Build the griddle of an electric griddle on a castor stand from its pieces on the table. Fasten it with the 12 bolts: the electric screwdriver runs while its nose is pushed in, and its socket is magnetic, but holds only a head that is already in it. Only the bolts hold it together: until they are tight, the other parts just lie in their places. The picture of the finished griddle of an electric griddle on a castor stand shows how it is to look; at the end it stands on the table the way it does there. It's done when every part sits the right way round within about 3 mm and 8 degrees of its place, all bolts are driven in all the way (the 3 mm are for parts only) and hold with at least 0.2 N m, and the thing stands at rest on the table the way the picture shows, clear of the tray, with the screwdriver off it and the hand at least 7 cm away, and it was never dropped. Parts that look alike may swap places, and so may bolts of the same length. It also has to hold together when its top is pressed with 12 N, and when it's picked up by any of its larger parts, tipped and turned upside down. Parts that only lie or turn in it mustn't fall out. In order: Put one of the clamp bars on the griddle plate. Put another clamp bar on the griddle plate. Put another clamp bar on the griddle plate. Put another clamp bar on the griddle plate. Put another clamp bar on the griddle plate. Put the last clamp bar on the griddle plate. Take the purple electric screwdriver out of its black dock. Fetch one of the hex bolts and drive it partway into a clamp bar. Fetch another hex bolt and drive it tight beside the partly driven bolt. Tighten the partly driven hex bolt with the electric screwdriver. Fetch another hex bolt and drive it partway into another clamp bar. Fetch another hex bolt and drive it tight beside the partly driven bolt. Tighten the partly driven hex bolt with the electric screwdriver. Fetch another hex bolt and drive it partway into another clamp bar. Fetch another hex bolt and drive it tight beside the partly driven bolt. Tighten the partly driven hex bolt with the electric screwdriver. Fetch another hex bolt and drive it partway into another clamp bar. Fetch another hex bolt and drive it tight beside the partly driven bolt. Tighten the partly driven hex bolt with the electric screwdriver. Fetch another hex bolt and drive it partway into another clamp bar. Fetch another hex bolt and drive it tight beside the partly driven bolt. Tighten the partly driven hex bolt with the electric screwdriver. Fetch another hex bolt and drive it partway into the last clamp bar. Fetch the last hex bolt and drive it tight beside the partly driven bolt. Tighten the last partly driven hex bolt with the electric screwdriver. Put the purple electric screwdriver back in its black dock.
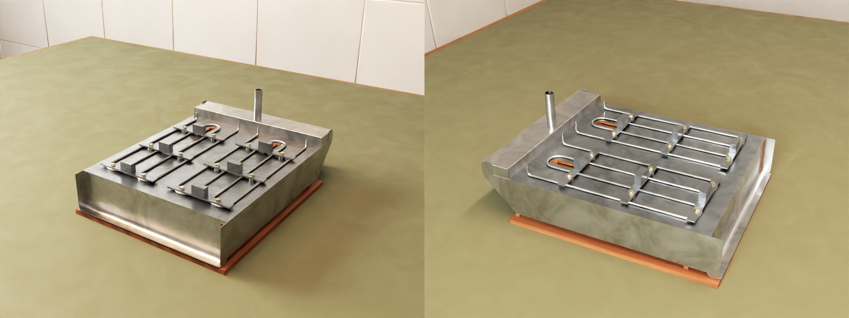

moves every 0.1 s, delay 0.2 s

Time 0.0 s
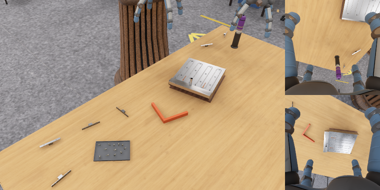C543 R521625515500600500593500537195t500390679i609500679m500609679r391500679e431588557 L635642527500600500407500463196t500610679i610500679m500390679r390500679e595606617

R500499502 L500499502
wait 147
Li506500498r494500498
Li516500493r484500493
Li526500486r474500486
Li528500483r472500483
hold
Li511500491r489500491
hold
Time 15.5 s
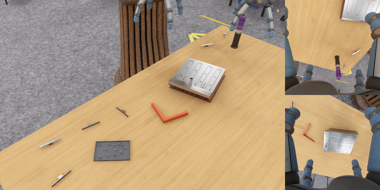C543 R521625515500600500593500537195t500390679i609500679m500609679r391500679e431588557 L635642527500600500407500463196t500610679i635500666m500390679r365500666e595606617

Li503500497r497500497
Li504500496r496500496
Ri503500499r497500499
Ri513500494r487500494
Ri523500489r477500489 Li503500497r495500496
Ri526500486r474500486
Ri521500486r479500486 Lr497500497
Ri514500489r486500489 Li503500497
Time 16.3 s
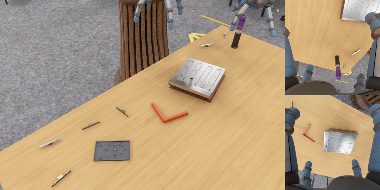C543 R521625515500600500593500537195t500390679i622500674m500609679r378500674e431588557 L635642527500600500407500463196t500610679i643500661m500390679r357500660e595606617

Ri509500493r491500493
hold
Li503500497
hold
Li503500497
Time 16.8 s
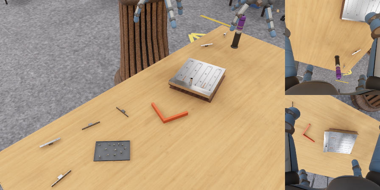C543 R520625515500600500593500537195t500390679i646500657m500609679r354500657e431588557 L635642527500600500407500463196t500610679i641500662m500390679r354500657e595606617

Li503500497
Li503500497 B500499500
Li503500497 B500495502
R500499501 Li504500496 B501489505
B502482509
Li506500495 B502474512
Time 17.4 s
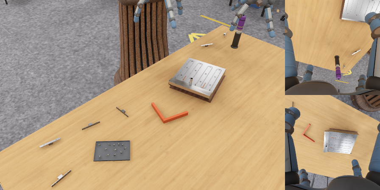C543 R520625514499600500593501537195t500390679i645500659m500609679r355500659e431588557 L635642527500600500407500463196t500610679i637500665m500390679r354500657e595606617

L498499499 B502467515
B503462518
Li505500496 B504457520
Li505500496 B504451522
Li505500496 B505447524
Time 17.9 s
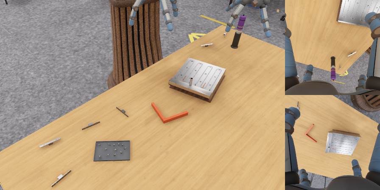C543 R514625507499600500591501542195t500390679i645500659m500609679r355500659e423587546 L627642526500600500409500458196t500610679i639500664m500390679r354500657e584606614

Li504500496 B506444526
Li503500497 B506441527
B505439528
B505438529
B506438529
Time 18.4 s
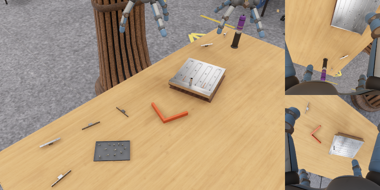C543 R503625493499600500586501551195t500390679i645500659m500609679r355500659e410587524 L614642523500600500414500449196t500610679i645500658m500390679r354500657e563606607

B506439528
B506440528
B505442527
B505446525
B505450523
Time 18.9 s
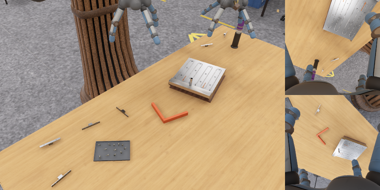C543 R493625477500600500580500560195t500390679i645500659m500609679r355500659e397587497 L600642519500600500420500440196t500610679i646500658m500390679r354500657e541606597

B504454522
B503459519
B503465516
B503471513
B502478511
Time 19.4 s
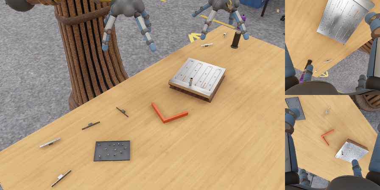C543 R487625465500600500575500566195t500390679i645500659m500609679r355500659e389587475 L591642515500600500425500434196t500610679i646500658m500390679r354500657e524606587

B501485507
B500492504
hold
hold
hold
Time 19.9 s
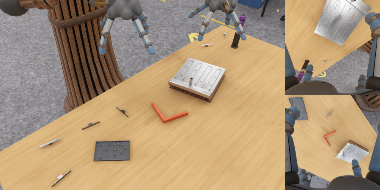C543 R485625459500600500573500569195t500390679i645500659m500609679r355500659e387587466 L587642512500600500427500432196t500610679i646500658m500390679r354500657e517606582

hold
hold
hold
hold
R500499502
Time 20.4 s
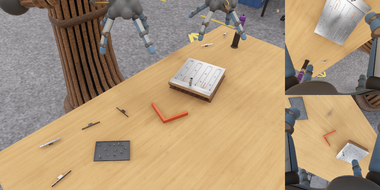C543 R485625459500600500573500569195t500390679i645500659m500609679r355500659e387587466 L587642513500600500427500432196t500610679i646500658m500390679r354500657e517606582

hold
hold
hold
hold
hold
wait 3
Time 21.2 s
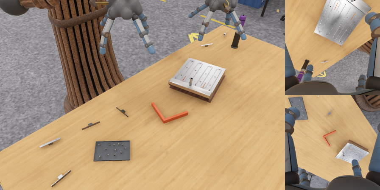C543 R485625459500600500573500569195t500390679i645500659m500609679r355500659e387587466 L587642513500600500427500432196t500610679i646500658m500390679r354500657e517606582

L500499501
L500498500
L501497499499501499500
L503495498e506497500
L504493498498501499500
L505492497498502498500e509496501
L505491495498502498500
L506490495497502498500e512496502
